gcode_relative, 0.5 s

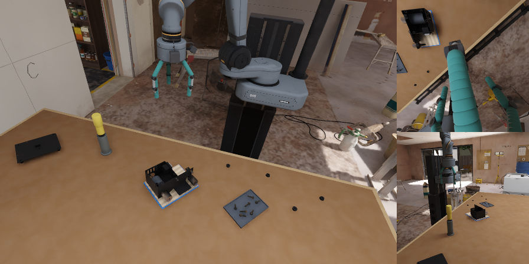R 297 -344 295, 0 0 -100, 0 -100 0, 128. Base. Camera 998 -76 704, -76 -16 -63, -26 96 8

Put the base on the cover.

M100 (base) 0.0 -19.4 0.0
